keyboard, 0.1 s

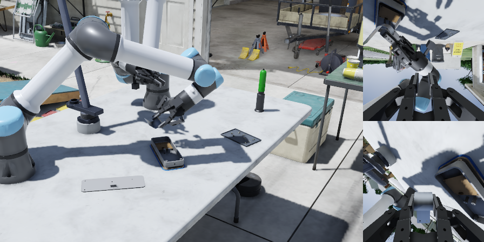R -70 645 1500, -78 60 -18, 59 61 -53, 34. L -84 527 1623, 79 34 -50, 54 0 84, 20. Camera 758, 1 40 92, 100 -2 0

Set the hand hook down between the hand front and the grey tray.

R> d8 f2 w3 i2 q2 l3 x10 L> d10 f1 w9 q4
